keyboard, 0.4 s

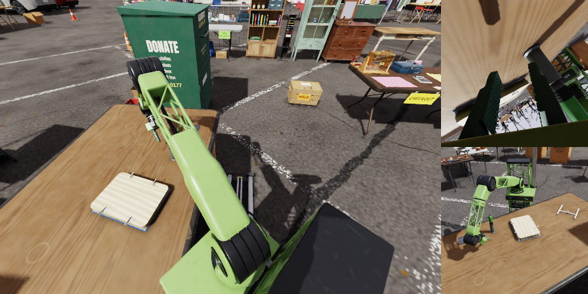R -376 731 796, 42 63 -65, 91 -35 23, 36. Base. Camera 790, 0 71 71, 100 0 0

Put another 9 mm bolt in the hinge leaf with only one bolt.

> d71 f4 w56 k14 q16 j4
